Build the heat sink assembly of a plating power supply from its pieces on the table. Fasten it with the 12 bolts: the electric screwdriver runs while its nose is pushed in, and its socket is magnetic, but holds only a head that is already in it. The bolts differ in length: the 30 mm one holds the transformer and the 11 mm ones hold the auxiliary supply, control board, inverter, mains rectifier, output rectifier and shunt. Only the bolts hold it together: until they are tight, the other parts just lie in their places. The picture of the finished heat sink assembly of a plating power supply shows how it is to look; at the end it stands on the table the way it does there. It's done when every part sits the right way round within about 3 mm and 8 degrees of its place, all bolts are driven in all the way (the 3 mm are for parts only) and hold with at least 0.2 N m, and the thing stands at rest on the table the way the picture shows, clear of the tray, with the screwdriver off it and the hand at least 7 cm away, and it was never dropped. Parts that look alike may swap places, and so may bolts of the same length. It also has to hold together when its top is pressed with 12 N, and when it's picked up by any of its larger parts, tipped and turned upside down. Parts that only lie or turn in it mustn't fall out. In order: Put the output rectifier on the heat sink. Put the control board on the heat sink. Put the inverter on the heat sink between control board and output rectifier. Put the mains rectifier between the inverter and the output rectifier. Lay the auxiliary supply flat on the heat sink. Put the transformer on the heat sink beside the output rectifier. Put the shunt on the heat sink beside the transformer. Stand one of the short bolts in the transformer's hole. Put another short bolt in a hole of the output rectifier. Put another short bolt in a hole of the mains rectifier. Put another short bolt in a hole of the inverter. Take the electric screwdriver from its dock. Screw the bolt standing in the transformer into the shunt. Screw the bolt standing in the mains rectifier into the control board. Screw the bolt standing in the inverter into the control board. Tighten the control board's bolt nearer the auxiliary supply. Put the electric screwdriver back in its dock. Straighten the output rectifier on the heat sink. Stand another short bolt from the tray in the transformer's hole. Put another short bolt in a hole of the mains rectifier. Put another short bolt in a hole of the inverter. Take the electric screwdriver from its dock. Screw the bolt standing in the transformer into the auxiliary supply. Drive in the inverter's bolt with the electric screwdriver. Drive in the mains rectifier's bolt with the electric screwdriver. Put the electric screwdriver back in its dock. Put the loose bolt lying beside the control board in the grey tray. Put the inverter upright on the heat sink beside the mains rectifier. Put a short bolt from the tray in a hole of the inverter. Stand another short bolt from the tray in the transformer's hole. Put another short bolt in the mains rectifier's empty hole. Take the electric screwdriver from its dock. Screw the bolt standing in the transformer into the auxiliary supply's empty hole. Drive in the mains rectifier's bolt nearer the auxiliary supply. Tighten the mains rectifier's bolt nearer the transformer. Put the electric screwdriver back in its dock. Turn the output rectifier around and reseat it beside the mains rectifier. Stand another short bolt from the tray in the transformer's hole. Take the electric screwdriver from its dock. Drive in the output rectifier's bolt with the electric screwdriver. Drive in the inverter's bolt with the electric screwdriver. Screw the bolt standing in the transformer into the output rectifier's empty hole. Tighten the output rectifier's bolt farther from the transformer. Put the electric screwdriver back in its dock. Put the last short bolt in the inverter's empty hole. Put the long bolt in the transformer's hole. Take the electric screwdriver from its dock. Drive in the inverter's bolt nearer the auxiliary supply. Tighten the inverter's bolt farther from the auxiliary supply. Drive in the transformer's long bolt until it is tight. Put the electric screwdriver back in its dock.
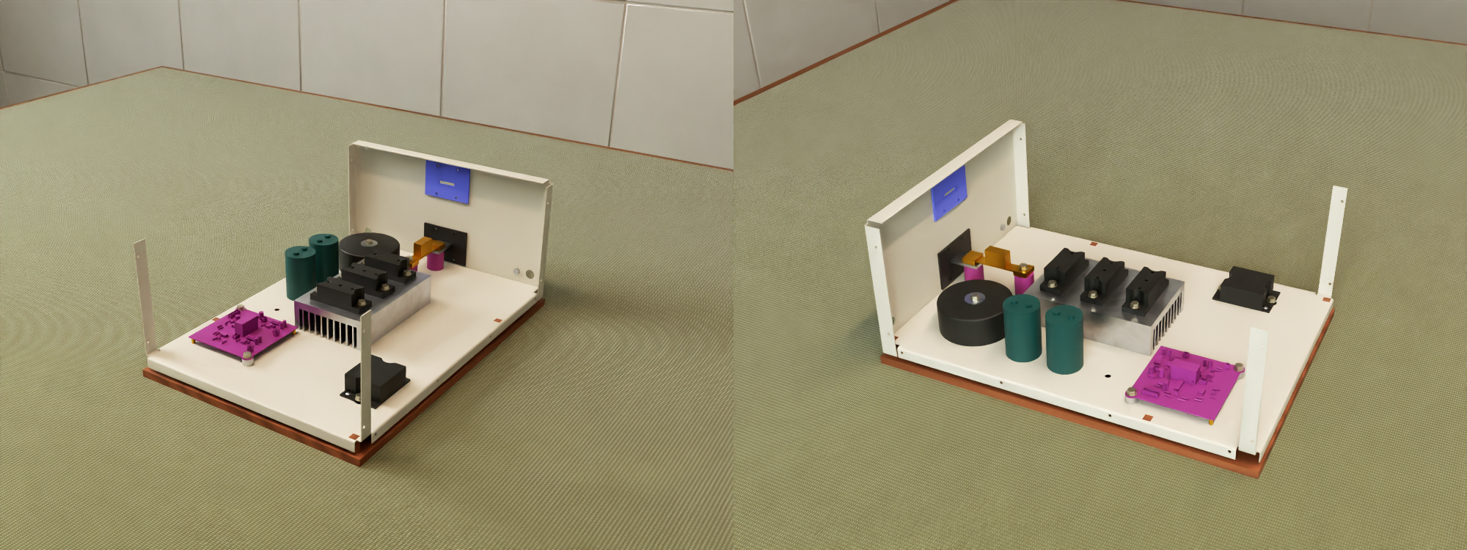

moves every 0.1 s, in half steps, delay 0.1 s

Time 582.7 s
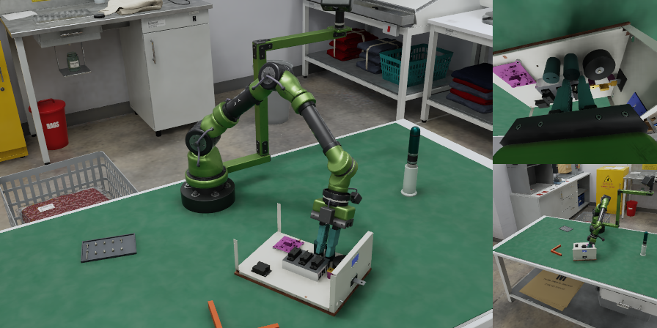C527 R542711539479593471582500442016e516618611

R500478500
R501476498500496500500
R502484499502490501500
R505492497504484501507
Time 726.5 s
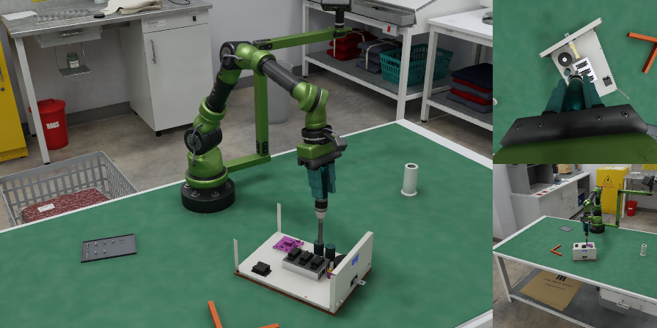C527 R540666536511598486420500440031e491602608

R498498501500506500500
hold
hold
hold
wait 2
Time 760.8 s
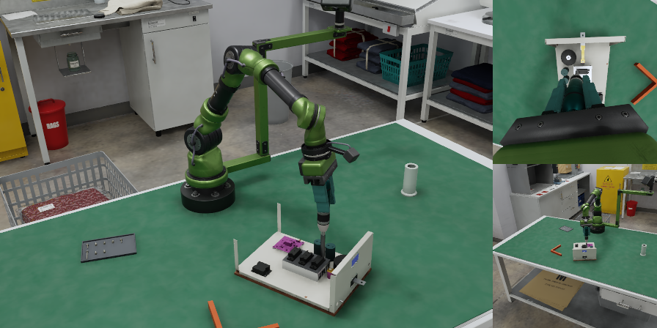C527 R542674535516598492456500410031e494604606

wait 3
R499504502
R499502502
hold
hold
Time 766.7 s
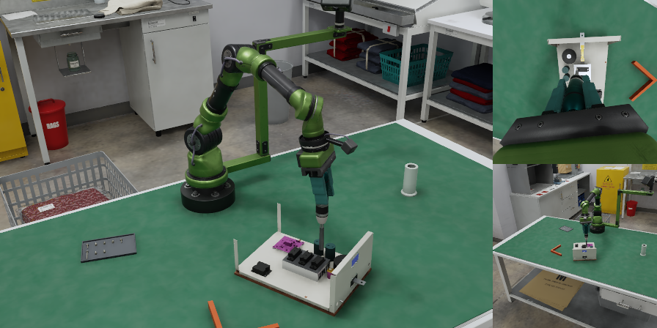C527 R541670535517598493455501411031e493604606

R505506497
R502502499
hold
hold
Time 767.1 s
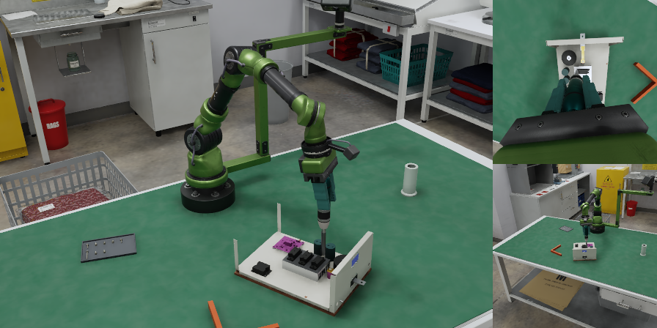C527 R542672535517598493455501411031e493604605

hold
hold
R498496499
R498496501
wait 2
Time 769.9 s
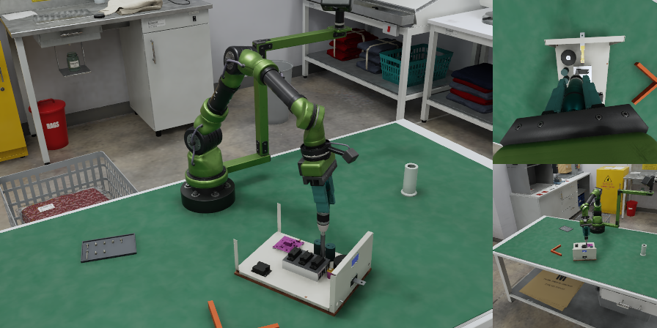C527 R542674535517598493455501411031e494604605

hold
hold
hold
hold
R500502500
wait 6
R499502502
hold
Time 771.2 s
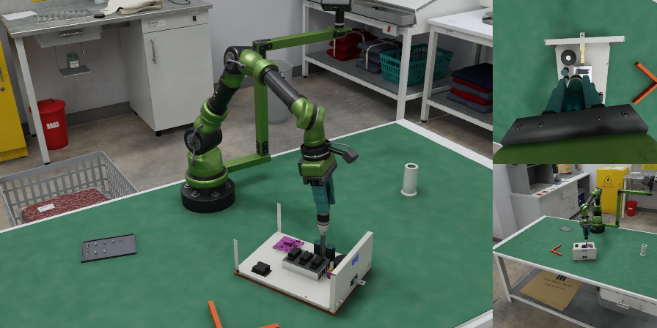C527 R542674535517598493455501411031e494604605

R498500501
R498500501
R498500501
hold
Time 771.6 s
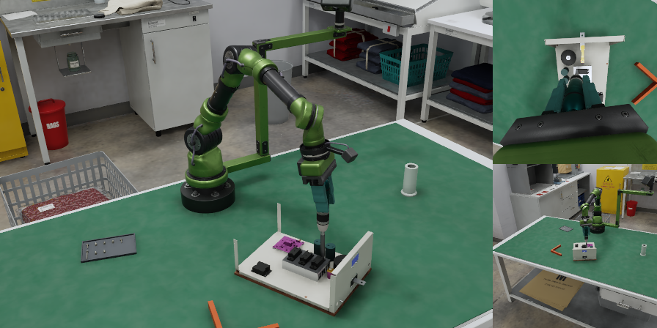C527 R542674535517598492455501410031e493604605

hold
hold
hold
hold
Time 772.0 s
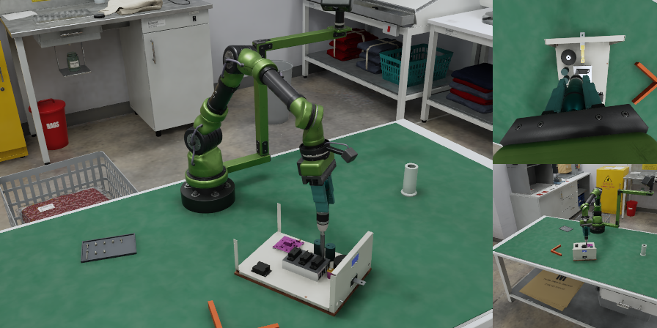C527 R542674535517598492455501411031e493604605

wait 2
R498504501
R498506501
R498508501
hold
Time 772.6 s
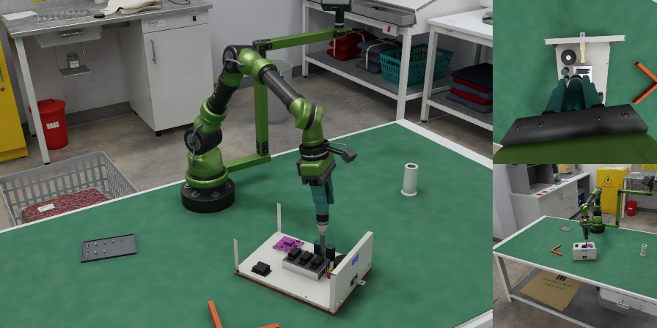C527 R542674535518598492455501410031e493604606

hold
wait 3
R498504501
R498502501
hold
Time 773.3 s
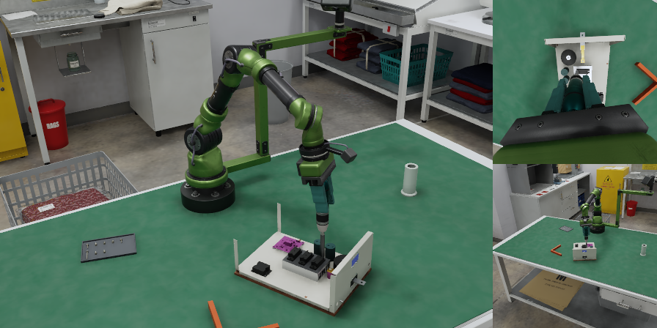C527 R542674535518598492455501410031e493604606

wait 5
R498504499
R498502499
R498496499
R498490499
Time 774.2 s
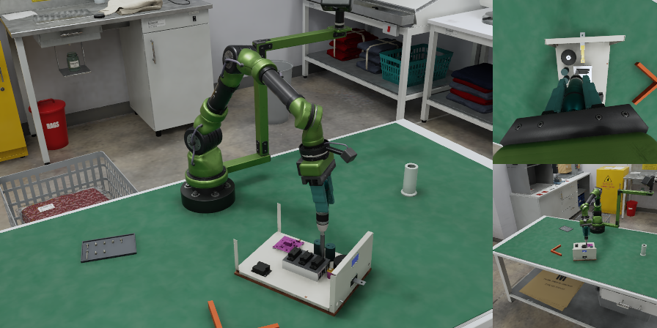C527 R542674535518598493455501411031e493604605

R500484500
R502480501
R500478500
R498478501
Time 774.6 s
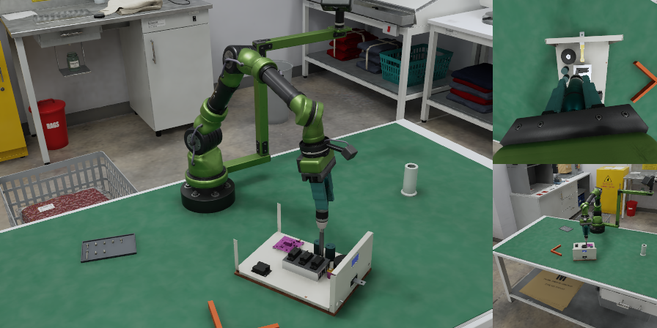C527 R541672535517598493455501411031e493604606

R498478501
R495480503
R498484501501500502500
R498488501
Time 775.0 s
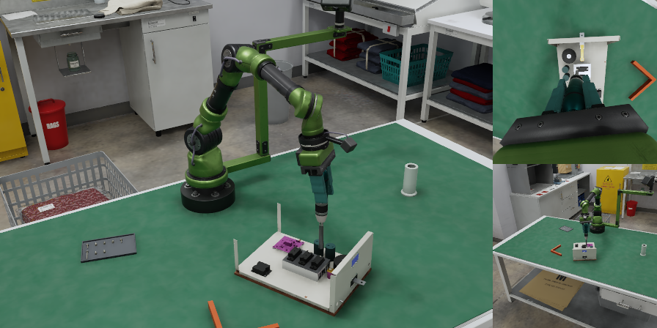C527 R541667535517598493455501411031e492603606

R498494501
hold
hold
R500498500
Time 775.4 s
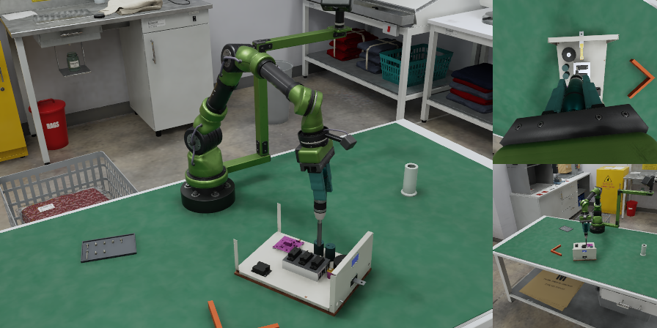C527 R540666535516599493455501411031e492603606

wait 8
R495500494
R492504485
R486512471
R479518465498498499500
R477522460
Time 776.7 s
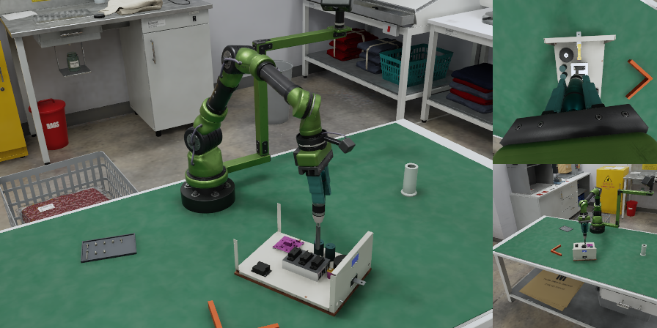C527 R539668532516599493455501410031e492604604

R480524463
R487522473
R493522488
R497516495
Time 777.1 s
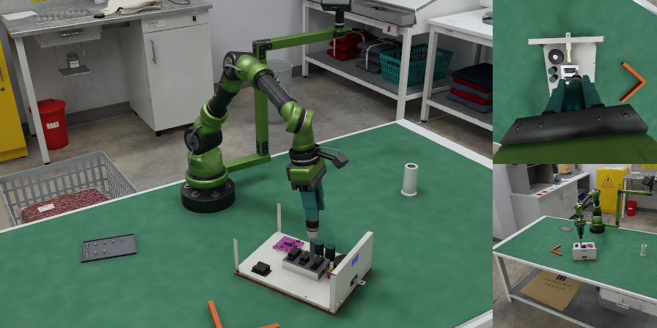C527 R534673525516598493456501410031e493607599

R500512500
R501504502
R503500505
R501498504
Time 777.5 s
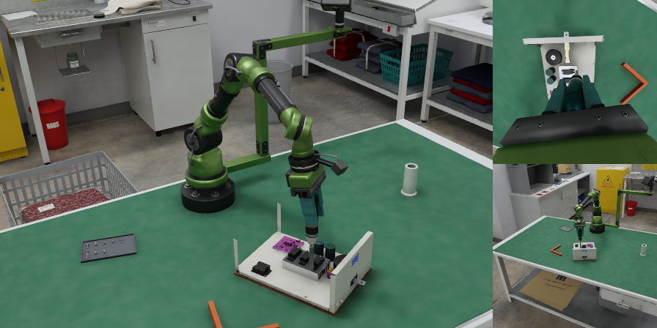C527 R534676524516598493456500410031e493607599

R501500504
R503500505
R505498506
hold
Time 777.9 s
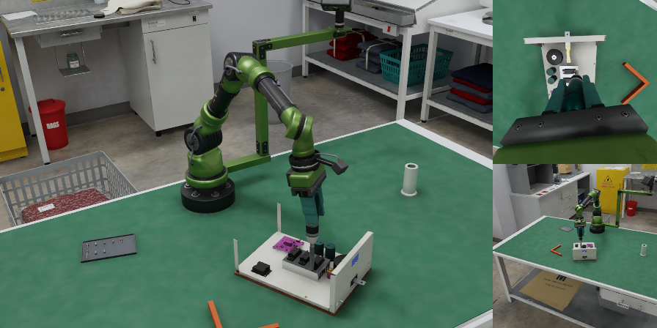C527 R535676525516598493456500410031e493607599

R502498501
R502498501
hold
R498500499
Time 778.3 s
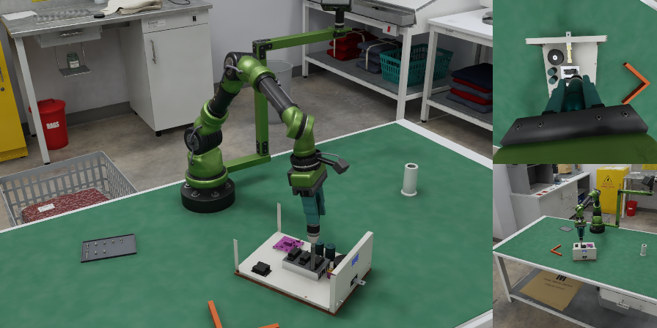C527 R535676526516598493456500410031e493607600

R497500497
R495498494
R496498493
R495498494
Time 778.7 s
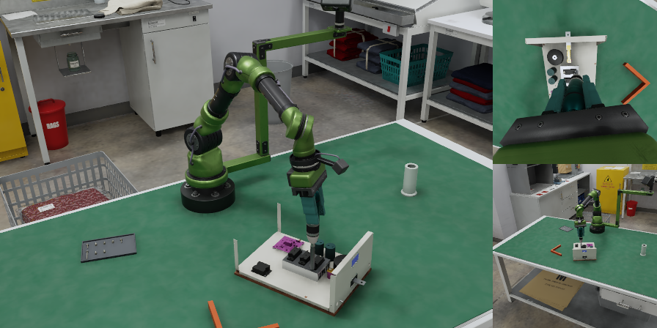C527 R535676525516598493456500410031e493607599

R497498497
hold
hold
hold
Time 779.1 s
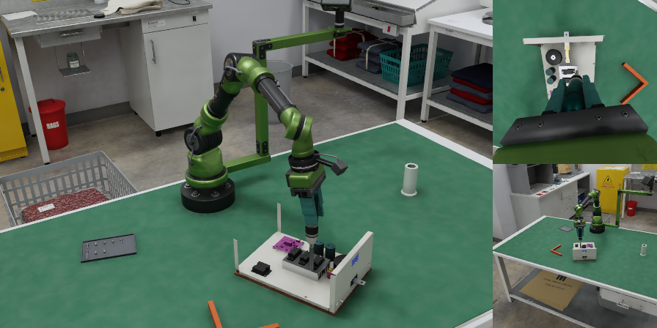C527 R534676524516598493456500410031e493607599

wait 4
R500496500
R500490500
R500480500
R500474500
R501472502
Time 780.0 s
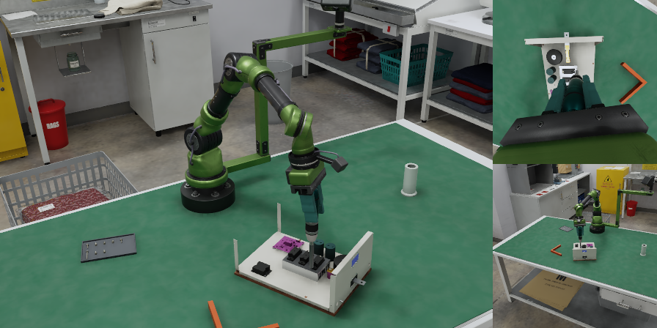C527 R534673524516598493456500410031e493607599

R505476506
R512480516
R514482529501502498500
R517484541
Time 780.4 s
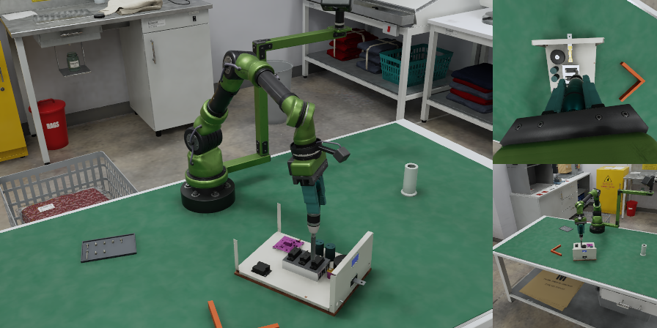C527 R536669527516598493456500410031e493606600

R520486544
R519490535
R512492522
R505496510
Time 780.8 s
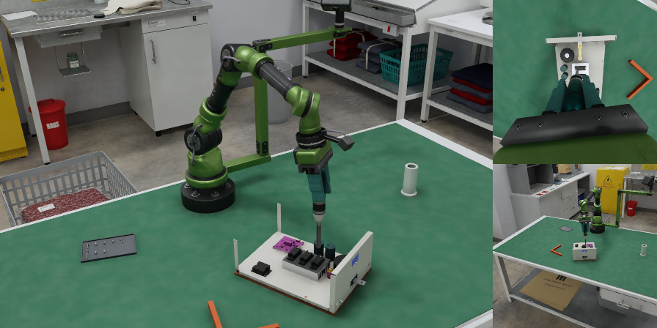C527 R540666535517598492455501411031e491603606

hold
R500498500
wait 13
R498500499
R494502492
R489506482
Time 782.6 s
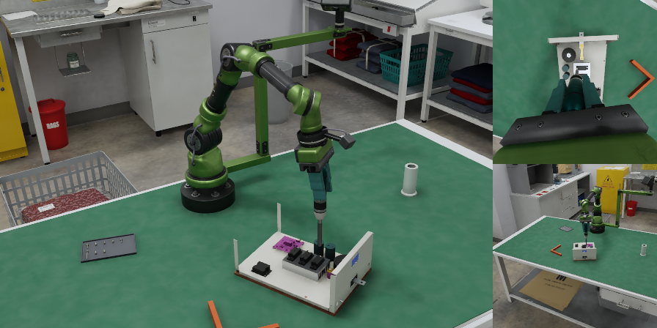C527 R540666535517598493455501410031e491603607

R483512468
R479518458
R477524458
R483528466
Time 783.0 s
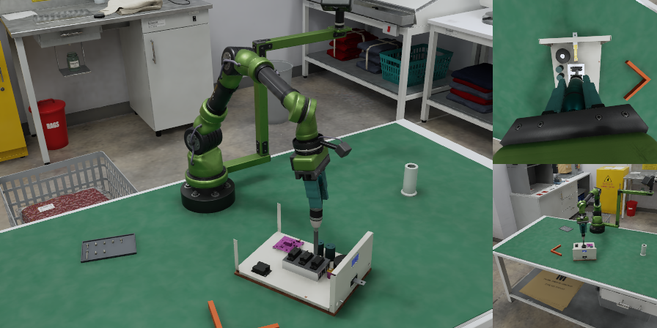C527 R537669529517598493455501411031e492605603

R490526478
R495522490
R499516498
R499510502
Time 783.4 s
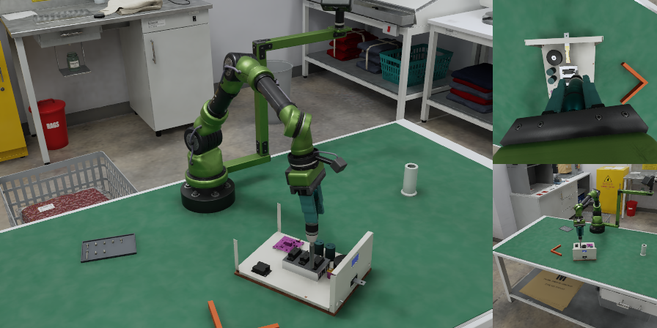C527 R534675524517598493455501410031e493607599

R501502504
R503498505
R503498503
R503498503
